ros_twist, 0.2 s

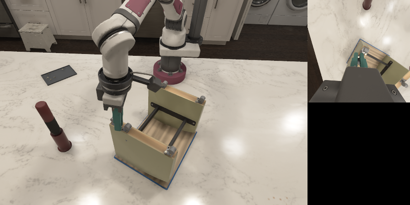R 493 -178 207, -1 -7 -100, -99 10 0, 6. Camera 796 -96 610, -69 2 -72, -1 100 4

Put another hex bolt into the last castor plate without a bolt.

twist: {linear: {x: 0.000, y: 0.005, z: -0.005}, angular: {x: 0.00, y: 0.00, z: 0.00}}
gripper: {position: 0.000}
